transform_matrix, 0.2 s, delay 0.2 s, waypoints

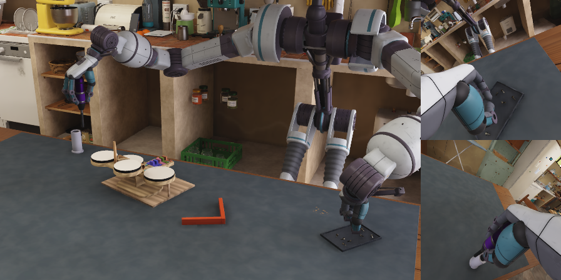R 585 -785 994, 1 -2 -100, 86 -52 2, 25, tips 22 35 153, 33 81 154, 8 81 154. L 731 305 789, -4 2 -100, 91 41 -3, 0, tips 24 -45 133, 27 -72 136, 9 -54 93. Base. Camera 2017 472 1547, -84 -41 -37, -44 90 0
right matrix: 0.517 0.856 0.009 0.585 0.856 -0.516 -0.020 -0.785 -0.012 0.018 -1.000 0.994; gripper: 0.025; thumb: 0.022 0.035 0.153; index: 0.033 0.081 0.154; middle: 0.008 0.081 0.154
left matrix: -0.408 0.912 -0.040 0.731 0.912 0.409 0.022 0.305 0.037 -0.028 -0.999 0.789; gripper: 0.000; thumb: 0.024 -0.045 0.133; index: 0.027 -0.072 0.136; middle: 0.009 -0.054 0.093
base: 0.000 0.000 0.000

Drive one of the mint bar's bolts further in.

right matrix: 0.073 0.997 0.002 0.595 0.997 -0.073 -0.011 -0.693 -0.011 0.003 -1.000 1.000; gripper: 0.010; thumb: 0.024 0.059 0.146; index: 0.032 0.070 0.151; middle: 0.008 0.069 0.150
left matrix: -0.416 0.909 -0.043 0.731 0.909 0.417 0.018 0.305 0.034 -0.031 -0.999 0.789; index: 0.027 -0.072 0.135; middle: 0.009 -0.055 0.092
base: 0.001 0.000 0.000
